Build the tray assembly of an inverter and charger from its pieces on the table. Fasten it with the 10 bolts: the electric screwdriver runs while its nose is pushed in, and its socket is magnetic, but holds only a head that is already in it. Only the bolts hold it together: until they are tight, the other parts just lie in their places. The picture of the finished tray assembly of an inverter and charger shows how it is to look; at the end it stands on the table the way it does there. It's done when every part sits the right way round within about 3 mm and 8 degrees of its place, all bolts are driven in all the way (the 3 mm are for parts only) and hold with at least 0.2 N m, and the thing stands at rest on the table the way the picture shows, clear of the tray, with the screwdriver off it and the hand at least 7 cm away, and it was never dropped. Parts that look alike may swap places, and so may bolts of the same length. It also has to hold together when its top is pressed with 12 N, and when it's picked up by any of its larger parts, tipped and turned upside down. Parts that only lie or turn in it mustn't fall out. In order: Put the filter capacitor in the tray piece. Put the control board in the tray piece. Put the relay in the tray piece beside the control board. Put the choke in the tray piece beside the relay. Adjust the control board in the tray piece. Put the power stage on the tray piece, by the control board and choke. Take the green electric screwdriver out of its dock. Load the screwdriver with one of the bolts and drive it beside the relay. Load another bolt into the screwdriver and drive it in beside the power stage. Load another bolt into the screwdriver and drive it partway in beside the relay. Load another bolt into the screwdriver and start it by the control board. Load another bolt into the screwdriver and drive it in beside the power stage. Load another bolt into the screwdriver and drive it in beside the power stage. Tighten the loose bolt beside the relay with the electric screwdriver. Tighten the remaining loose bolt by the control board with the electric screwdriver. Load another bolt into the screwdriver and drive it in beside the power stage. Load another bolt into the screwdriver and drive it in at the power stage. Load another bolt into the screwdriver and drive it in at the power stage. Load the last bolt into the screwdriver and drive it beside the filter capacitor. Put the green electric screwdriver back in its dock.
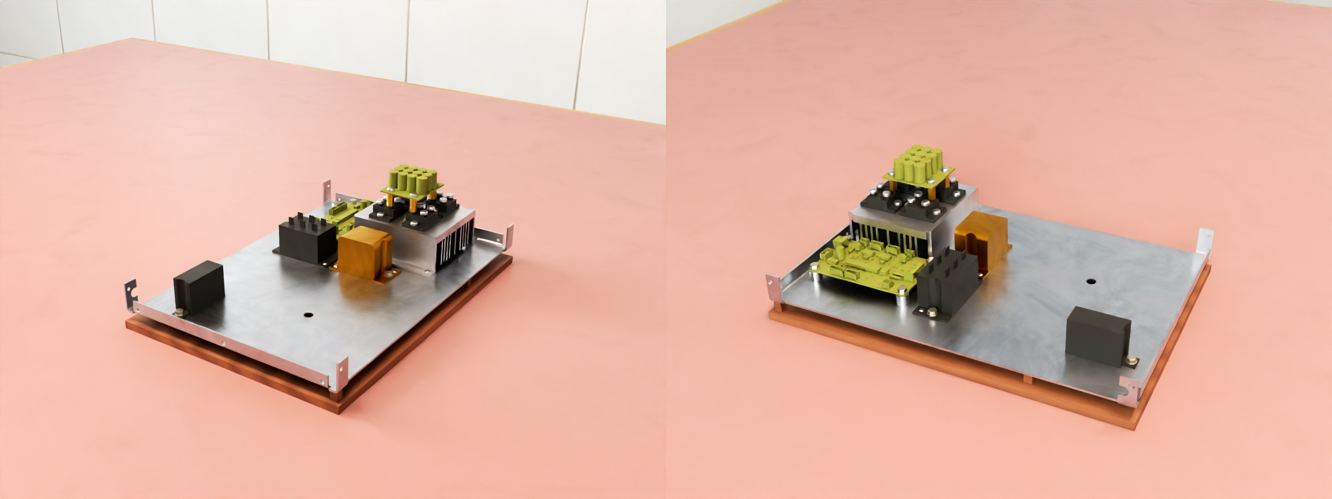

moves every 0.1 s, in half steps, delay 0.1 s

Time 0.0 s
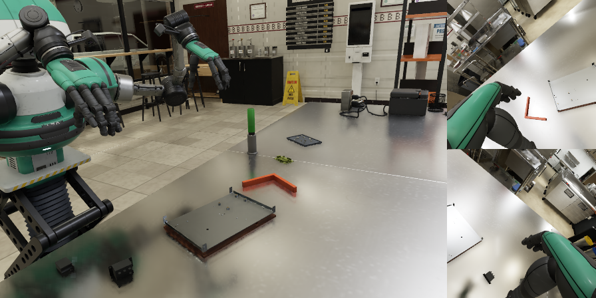C518 R432533411500600500584500446096t515488623i521606624m504606625r487607622l472604602e354526375 L484529503500600500416500554096t515512623i521394624m504394625r487393622l472396602e447541573

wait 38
R501502504504500501500
R502508511508498502500
R502512519514498503500e498500500
R503516527520498504500e496496499
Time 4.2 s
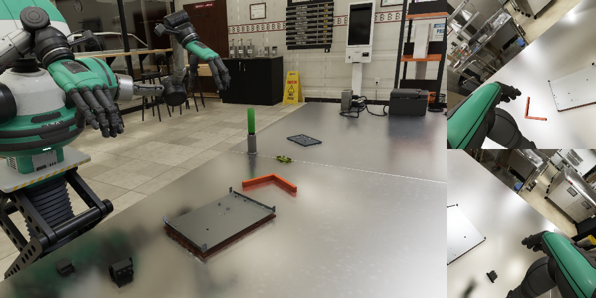C518 R432535414498600507585505447096t515488623i521606624m504606625r487607622l472604602e354527375 L484529503500600500416500554096t515512623i521394624m504394625r487393622l472396602e447541573

R503520535527500506500e496498499
R503524544533500507500e496502497
R502524549539500508500e496502497
R501522557547502511500e496504497
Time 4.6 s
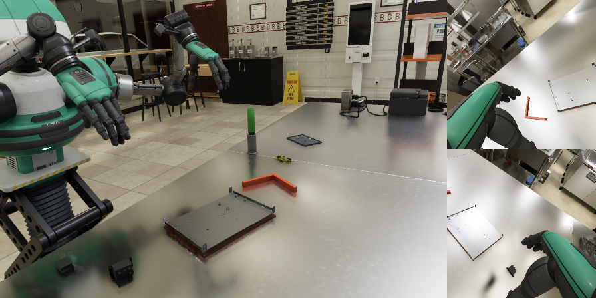C518 R432539423493596528584520450096t515488623i521606624m504606625r487607622l472604602e353526375 L484529503500600500416500554096t515512623i521394624m504394625r487393622l472396602e447542573

R497516563552506515500e496502499
R496512569558510518500e494502499
R496504571565514521500e494502499 L498498502
R498494571571518524500e495504497
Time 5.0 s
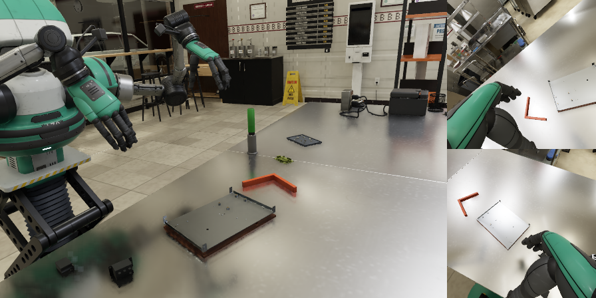C518 R431541440484571569575554462096t515488623i521606624m504606625r487607622l472604602e353527375 L483529503500600500416500554096t515512623i521394624m504394625r487393622l472396602e447541573

R503480568576524530500e495504497
R508466563578528536500e495504497
R514454554583534541500e492504498
R520444541587536546500e490506498
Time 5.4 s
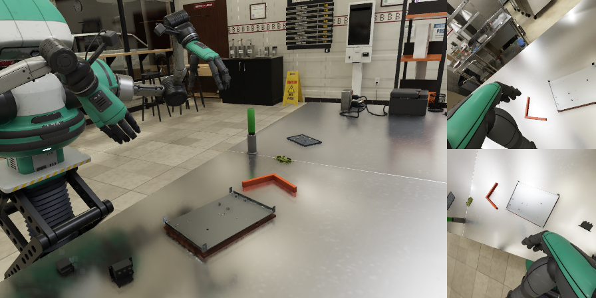C518 R433531454490518598549586489096t515488623i521606624m504606625r487607622l472604602e352527374 L484529503500600500416500554096t515512623i521394624m504394625r487393622l472396602e447542573

R530432524588538548500e487506495
R538422504590540547500e483508494
R546418483592542547500e477512491
R549416461593544545500e471510492
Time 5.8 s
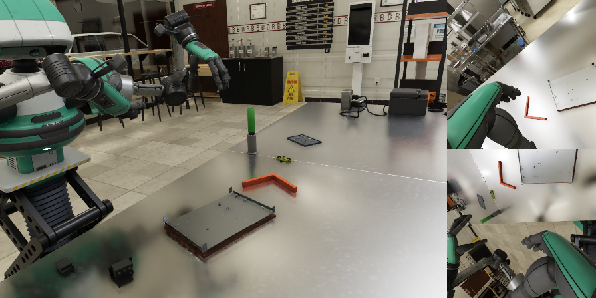C518 R443513454523458588520590538096t515488623i521606624m504606625r487607622l472604602e349528373 L484529503500600500416500554096t515512623i521394624m504394625r487393622l472396602e447541573

R551426439591546545500e467512491
R552438417591548545500e461510492
R551464398588550548500
R548488383585550554500e457512491
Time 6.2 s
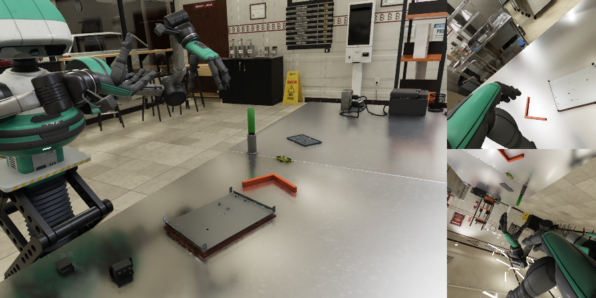C518 R454501437560433543515562577096t515488623i521606624m504606625r487607622l472604602e342531372 L483529503500600500416500554096t515512623i521394624m504394625r487393622l472396602e447541573

R542518374582550557500
R533544366581550563500e455504493
R522562362583550566500
R507572356586550568500
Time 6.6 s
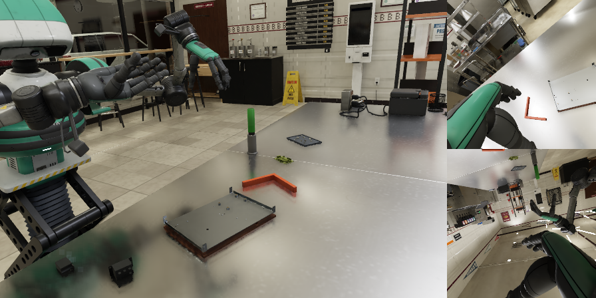C518 R464512404592469475530514594096t515488623i521606624m504606625r487607622l472604602e333532370 L484529503500600500416500554096t515512623i521394624m504394625r487393622l472396602e447542572

R490578357592550568500e462496498
R472576364596550562500
R456576383596550558500
R444568405593548554500
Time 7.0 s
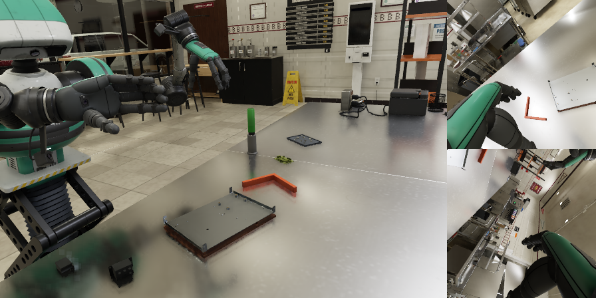C518 R459529378580530447559480578096t515488623i521606624m504606625r487607622l472604602e325531370 L484529503500600500416500554096t515512623i521394624m504394625r487393622l472396602e447542573

R437560430589544546500
R432552452581540541500
R433544470574536539500
R436534483566532536500
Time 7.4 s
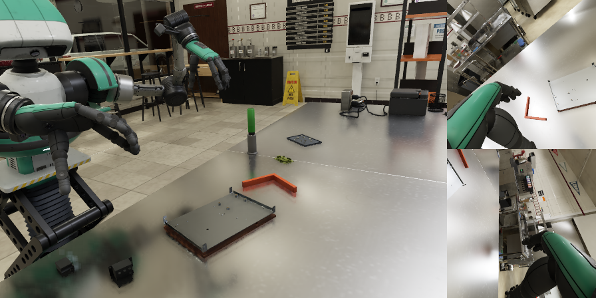C518 R444542367547579462586468539096t515488623i521606624m504606625r487607622l472604602e319530370 L484529503500600500416500554096t515512623i521394624m504394625r487393622l472396602e447542573

R442524494557528530500
R447516501550522526500
R454512505542518523500
R462508507533514519500
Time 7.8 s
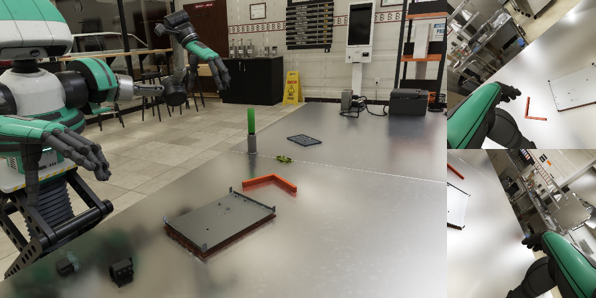C518 R432547368525596489596476513096t515488623i521606624m504606625r487607622l472604602e316529370 L484529503500600500416500554096t515512623i521394624m504394625r487393622l472396602e447542573

R472504507524512513500
R481500504516508509500
R489500502509504506500
R496500501
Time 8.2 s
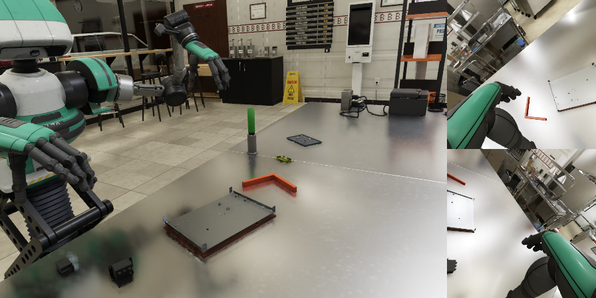C518 R427548369517599501598483504096t515488623i521606624m504606625r487607622l472604602e315528370 L484529503500600500416500554096t515512623i521394624m504394625r487393622l472396602e447542573

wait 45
Rm500499500
Ri498500500m500485500r500492501l500498501
Ri496500500m500453485r500462496l502480507
Ri495500500m501446465r502438471l505449498
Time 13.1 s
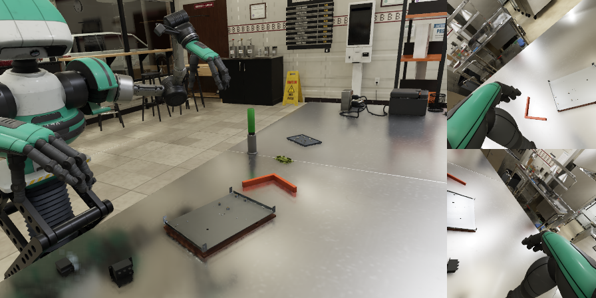C518 R427548369517599500598483504096t515488623i520606624m504595625r487600622l472602603e315528370 L484529503500600500416500554096t515512623i521394624m504394625r487393622l472396602e447542573

Rm502460454r502448450l507439471
Ri498500500m502484466r503476452l505461452
Rl502487463
Rm501499495l500501484
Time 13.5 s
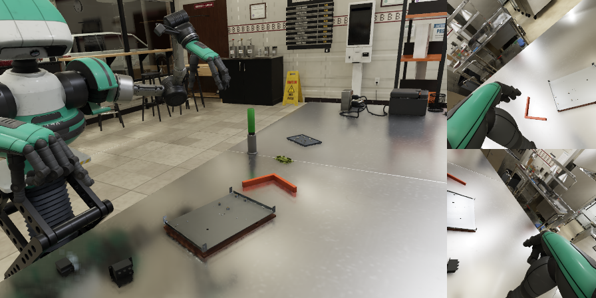C518 R427548369517599500598483504071t515488623i516605624m506544577r490540571l479538569e315528370 L484529503500600500416500554096t515512623i521394624m504394625r487393622l472396602e447542573

Rr500500498
Rl501500498
Rl500500499
Rl500500499
hold
Rt500501500i500499500
R497504504500498500500t500504501i500497501m500500499r500500499
R493512507502494502500i500496501
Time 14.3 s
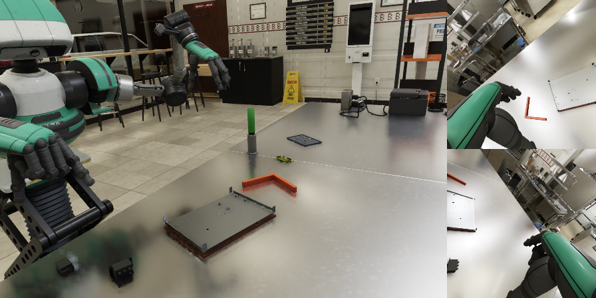C518 R427548370517599500598483505069t515489623i515604624m507544575r490540566l478539560e314528370 L484529503500600500416500554096t515512623i521394624m504394625r487393622l472396602e447542573

R487528516501488504500t500503501
R482542527502482509500t500503501i500496501
R478558538504478511500t500504501i500496501
R472568545504472511500t500512502i500487502m500500499r500500499l501500499e487504503
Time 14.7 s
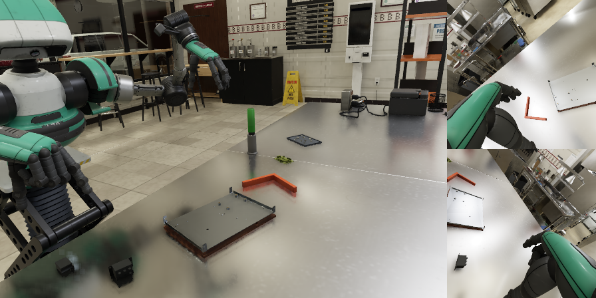C518 R423557375511599504598488516063t515493625i515599625m507544574r490540566l478539560e313530371 L484529503500600500416500554096t515512623i521394624m504394625r487393622l472396602e447542573

R470576549506470511500t500522502i500478502m500500497r500500497l501500497
R467578552505470513500t501531500i501470500m500500497
R465582550507470514500t501526498i501476498m500500497r500500497l501500497
R466576548508468512500t499492498i499506498m500499500r500500499l500500499
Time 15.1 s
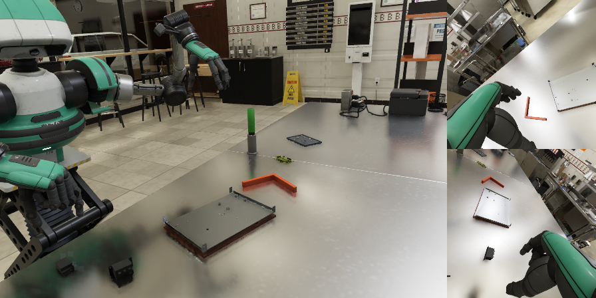C518 R417571384503600508594495534022t516520626i516571627m507544571r490540563l479539557e310532371 L483529503500600500416500554096t515512623i521394624m504394625r487393622l472396602e447541573

R466574548510468512500t499489499i499512499m500500502r500501503l500500503
R465576550510470512500t499498499i499505499
R466576548510470510500t500504499i500497499m500500503r500500502l500500502
R468576547511470508500t500500499i500501500r500500501l500500501
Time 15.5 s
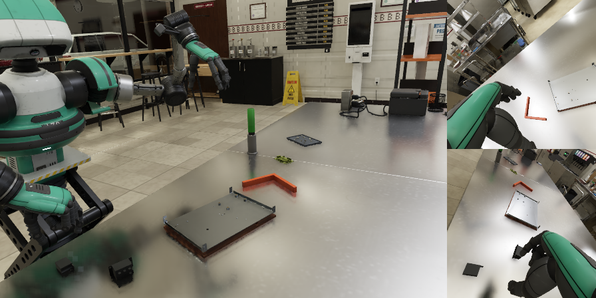C518 R409587394492599513584500554028t515517625i515576625m507544572r490541565l479539559e311536372 L484529503500600500416500554096t515512623i521394624m504394625r487393622l472396602e447541573

R469568541511472508500t500497500i500503500
R472558535509476508500
R478542528507482506500e511510498
R486530520505488503500
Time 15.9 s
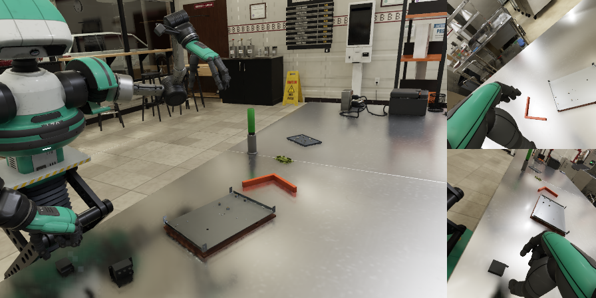C518 R402601403483597518571500570030t515515624i515578625m507543574r490541566l479539560e313540372 L484529503500600500416500554096t515512623i521394624m504394625r487393622l472396602e447541573

R494514509
R497504504
hold
hold
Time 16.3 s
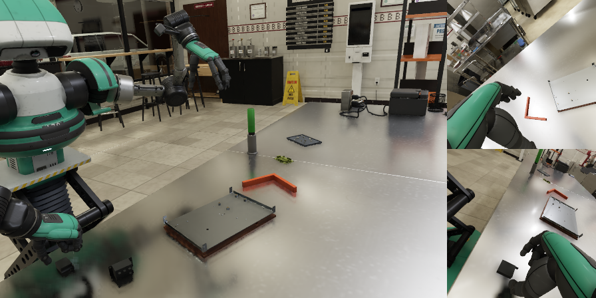C518 R401603405482597519570499572030t515515624i515578625m507543574r490541566l479539560e314541372 L484529503500600500416500554096t515512623i521394624m504394625r487393622l472396602e447542572

hold
hold
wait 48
R500500500500496500500
R498500502501486496500
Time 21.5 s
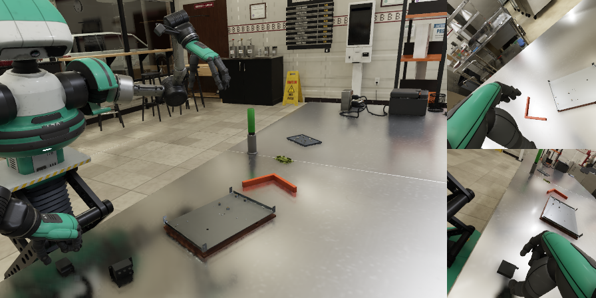C518 R401603405482597518568499573030t515515624i515578625m507543574r490541566l479539560e314541372 L484529503500600500416500554096t515512623i521394624m504394625r487393622l472396602e447542572

R497500504502474490500t500499500i500501500
R495500505505462487500
R493500503505454485500
R494500501504450482500
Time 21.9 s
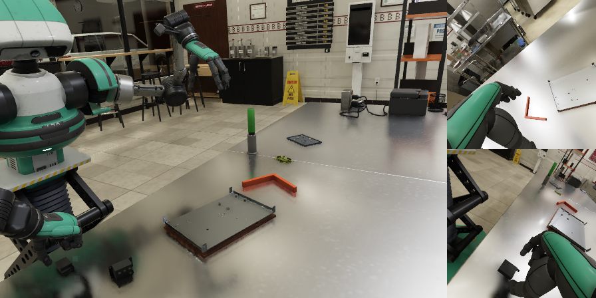C518 R400604405486597517549492587031t515515624i515579625m507543574r490541566l479539560e317543372 L484529503500600500416500554096t515512623i521394624m504394625r487393622l472396602e447542572

R493498503502450482500t500499500i500501500
R495498505502450482500
R495500503501450484500t500498500i500502500
R495500503501450484500e531504500
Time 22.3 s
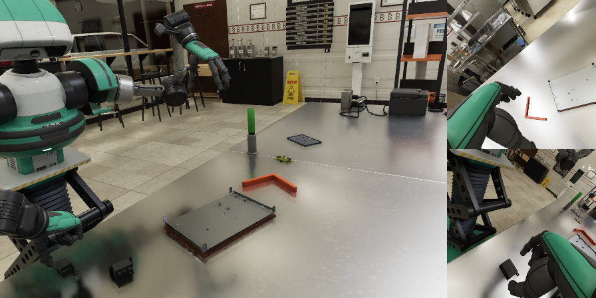C518 R399604406494599515508486599033t514513624i515580625m507543574r490541566l479539560e322545372 L484529503500600500416500554096t515512623i521394624m504394625r487393622l472396602e447542572

R493500503499450485500i500502500
R493500505499448485500
R493500505497448485500t501499500
R495500503497450485500
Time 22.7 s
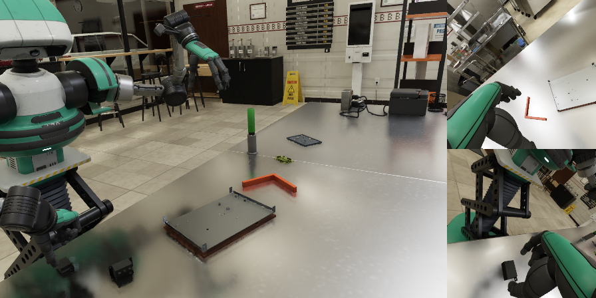C518 R398604406500599512470488595035t515512624i515582625m507543574r490541566l479539560e328546372 L484529503500600500416500554096t515512623i521394624m504394625r487393622l472396602e447542573

R495500503495450485500
R495500503495450487500t500499500
R495500503495452487500e520494500
R495504505495454487500
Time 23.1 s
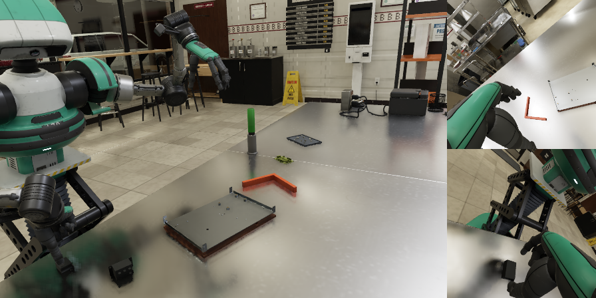C518 R398604407507599510438496579036t515511624i515582625m507543574r490541566l479539560e332546372 L484529503500600500416500554096t515512623i521394624m504394625r487393622l472396602e447542573

R497514505496464491500
R497528504497478495500
R500534502
R502530502498498500500
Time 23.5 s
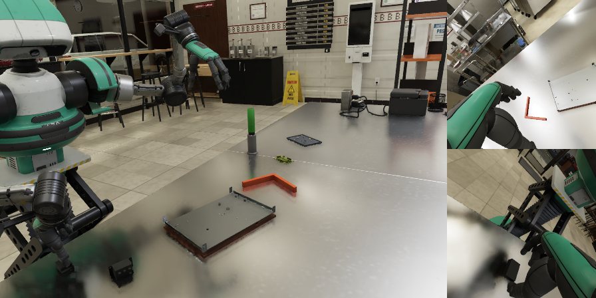C518 R397610407509599510428500569036t515511624i515582625m507543574r490541566l479539560e334548373 L484529503500600500416500554096t515512623i521394624m504394625r487393622l472396602e447541573

R502522502
R502514502
R500508500
R500504500
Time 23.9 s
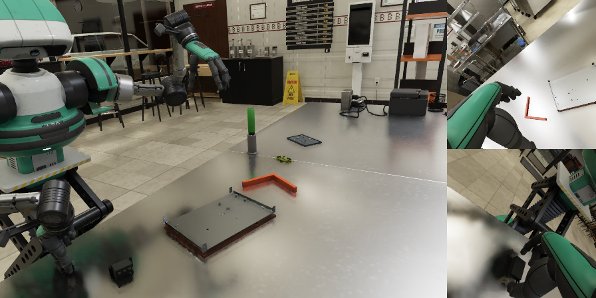C518 R398612408509599509428500569036t515511624i515582625m507543574r490541566l479539560e335549374 L484529503500600500416500554096t515512623i521394624m504394625r487393622l472396602e447541573

hold
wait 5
Rt500502500i500498500
Rt500505500i500495500
Ri500495500
